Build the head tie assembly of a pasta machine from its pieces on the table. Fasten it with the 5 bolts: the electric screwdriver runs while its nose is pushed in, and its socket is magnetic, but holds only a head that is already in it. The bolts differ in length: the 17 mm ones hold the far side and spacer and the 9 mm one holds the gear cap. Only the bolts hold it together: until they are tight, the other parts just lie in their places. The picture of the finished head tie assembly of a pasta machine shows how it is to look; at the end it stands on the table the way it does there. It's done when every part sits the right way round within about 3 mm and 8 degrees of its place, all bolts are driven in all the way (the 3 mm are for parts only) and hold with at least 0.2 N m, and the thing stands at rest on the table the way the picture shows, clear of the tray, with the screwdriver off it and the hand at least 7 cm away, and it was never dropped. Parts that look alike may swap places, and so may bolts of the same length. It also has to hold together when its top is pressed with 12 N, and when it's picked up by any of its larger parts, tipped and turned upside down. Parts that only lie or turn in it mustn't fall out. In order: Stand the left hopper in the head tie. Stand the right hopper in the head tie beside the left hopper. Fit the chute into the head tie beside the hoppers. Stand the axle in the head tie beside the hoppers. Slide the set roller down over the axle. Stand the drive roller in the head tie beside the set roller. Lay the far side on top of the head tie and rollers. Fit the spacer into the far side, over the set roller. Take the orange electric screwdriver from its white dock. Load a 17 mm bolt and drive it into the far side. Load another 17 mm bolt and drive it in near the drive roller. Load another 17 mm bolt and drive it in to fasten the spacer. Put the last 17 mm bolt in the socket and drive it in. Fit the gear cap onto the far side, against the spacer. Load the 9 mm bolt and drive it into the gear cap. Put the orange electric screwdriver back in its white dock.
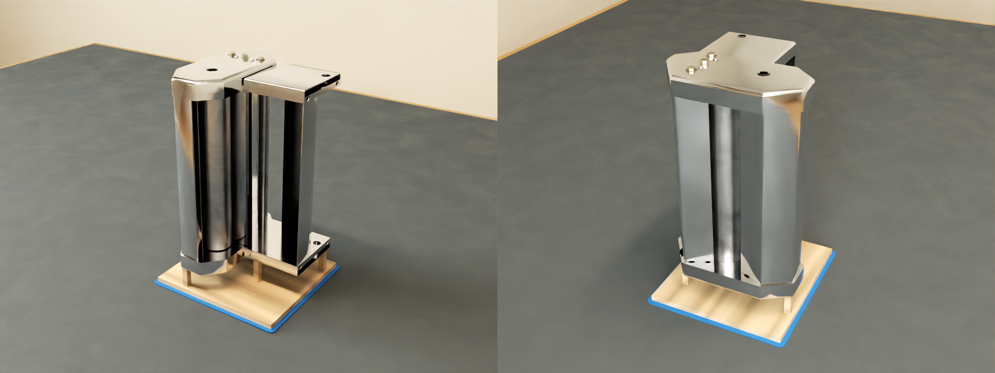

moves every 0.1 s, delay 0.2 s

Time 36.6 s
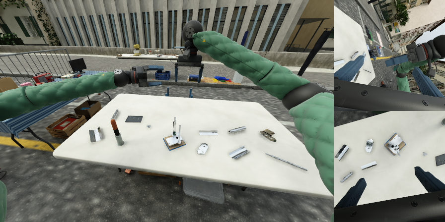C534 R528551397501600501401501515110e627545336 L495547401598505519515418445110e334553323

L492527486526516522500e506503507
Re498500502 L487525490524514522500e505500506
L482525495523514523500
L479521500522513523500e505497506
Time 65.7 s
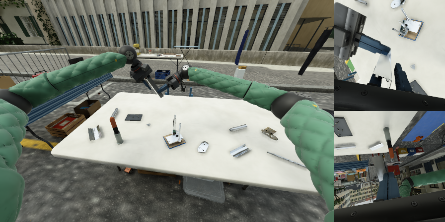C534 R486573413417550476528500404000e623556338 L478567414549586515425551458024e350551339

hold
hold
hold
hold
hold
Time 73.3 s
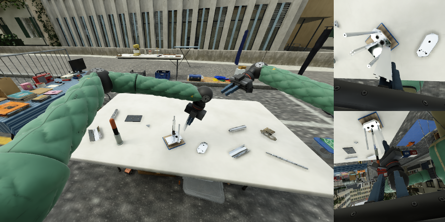C534 R580567393416549476528500404022e673558290 L534617382476597508581524447000e422540371

L499514499
L499509499
L498506499
L498504499
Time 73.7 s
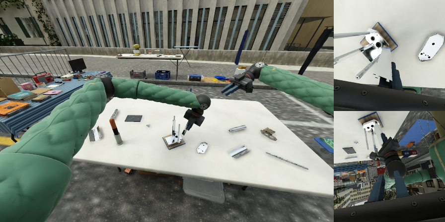C534 R580567393416549476528500404022e673558289 L534627382476597508581524447000e423547372

L498502499
hold
hold
hold
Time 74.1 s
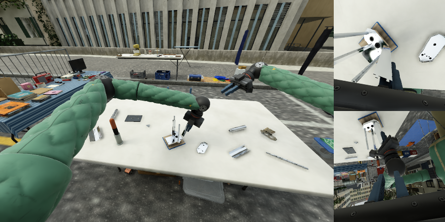C534 R580567393416549476528500404022e673558290 L534629382476597508581524447000e422548372

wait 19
L498499500
L496500500
L495500500
L494500501
L494500501
L494501501
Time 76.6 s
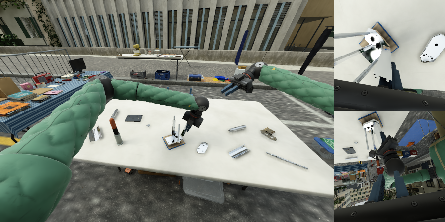C534 R580567393416549476528500404022e673558290 L532630383476597508581524447000e421549372

L494501501
L495501500
L496502500
L497503500
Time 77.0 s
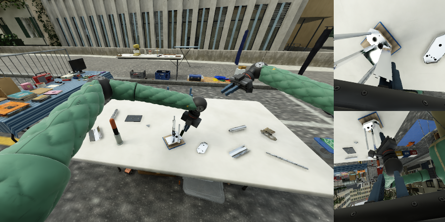C534 R580567393416549476528500404022e673558290 L530631384476597508582524447000e419549372

L498502500
L498501500
L499500499
L500500499
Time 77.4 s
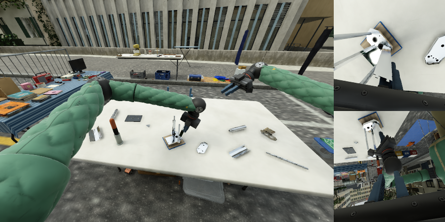C534 R580567393416549476528500404022e673558289 L530632384476597508581524447000e419550372

L500500499
L499500500
L499500500
hold
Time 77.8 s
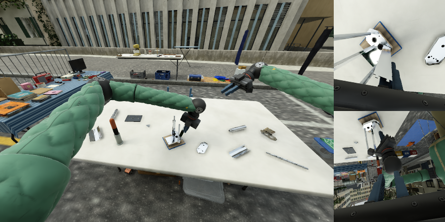C534 R580567393416549476528500404022e673558290 L530633384476597508581524447000e419550372

L499498499
hold
hold
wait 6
L498499499
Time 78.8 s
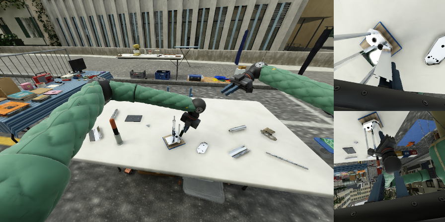C534 R580567393416549476528500404022e673558289 L530633384476597508581524447000e419550372

L498500499
L498501499
L499502499
hold
L500502499
L500502498
L500502499
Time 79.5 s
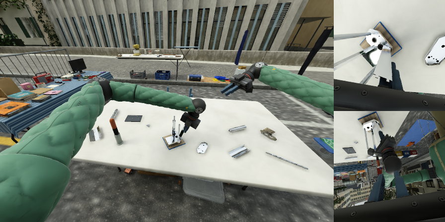C534 R580567393416549476528500404022e673558290 L530633384476597508581525447000e419551372

L500501499
L501502499
L501502498
L502502498
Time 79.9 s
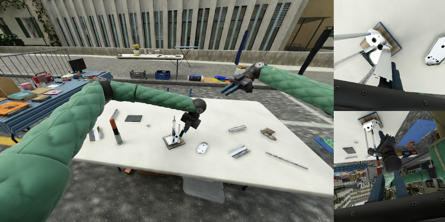C534 R580567393416549476528500404022e673558290 L530633384476597508581525448000e420551372

hold
hold
L501501498
L502501498
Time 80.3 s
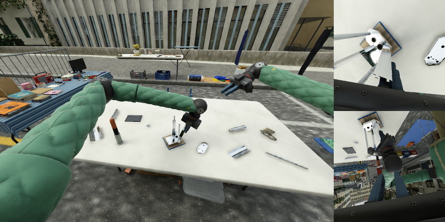C534 R580567393416549476528500404022e673558290 L531633384475596508581526448000e421551372

L501501498
L500499497
L500499496
hold
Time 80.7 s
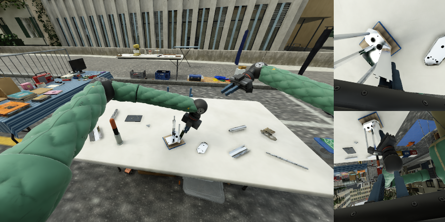C534 R580567393416549476528500404022e673558290 L531634384475596508581526448000e421551372

hold
hold
hold
hold
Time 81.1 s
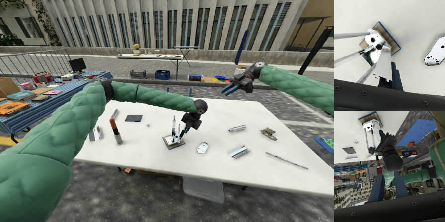C534 R580567393416549476528500404022e673558289 L531634383475596509581526448000e421551372

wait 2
L500499498
L499499499498499496500
L497498500497498494500
L495498501496499494500
L494498501497500493500
L495498500498498494500
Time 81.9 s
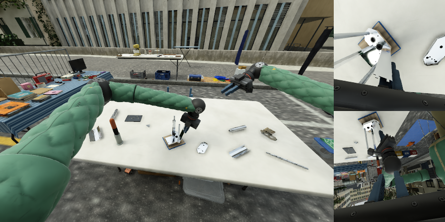C534 R580567393416549476528500404022e673558290 L530634384479598507583521449000e418552372

L496498500498496495500
L497498500
L497499499499501498500
L497499499499504498500
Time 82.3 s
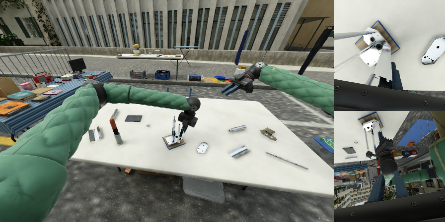C534 R580567393416549476528500404022e673558289 L528633385487599503586513451000e412554371

L496499499499506498500
L496499499499504498500
L497499500499502498500
L497499501499499497500
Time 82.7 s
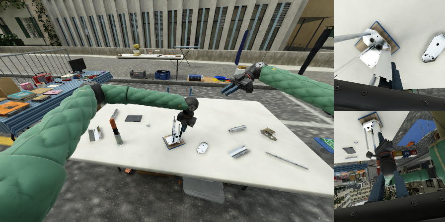C534 R580567393416549476528500404022e673558289 L527633385490599503583510446000e409555370

L496499501498496496500
L495499501498496495500
L494499501499497494500
L496500500500499496500
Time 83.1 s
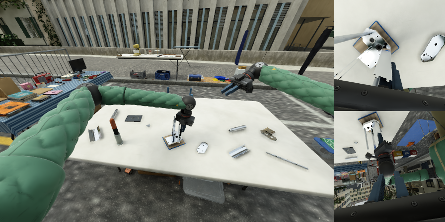C534 R580567393416549476528500404022e673558290 L526633385495600500585504448000e405556369

L498500499500501499500
L499500499
hold
hold
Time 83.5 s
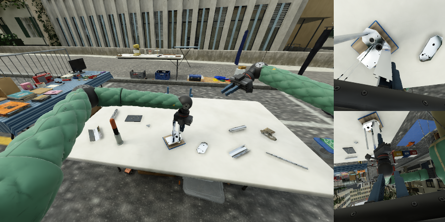C534 R580567393416549476528500404022e674558290 L526633386500600499585500448000e401558368

hold
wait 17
L499500499500500500514
L499500499500500500509
hold
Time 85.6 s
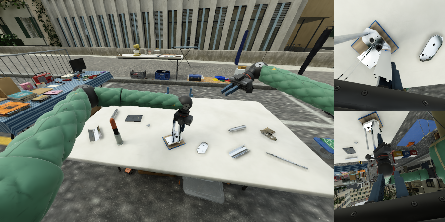C534 R580567393416549476528500404022e673558290 L525633386500600499585500448000e401558368

hold
L499493499
L499481499
L499471499
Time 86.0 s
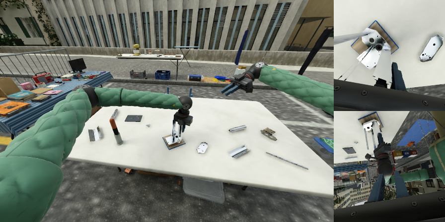C534 R580567393416549476528500404022e673558289 L525634386500600499585500448008e401558368

L498465499
L497465499e503484501
Re495503507 L499463499
L500467499
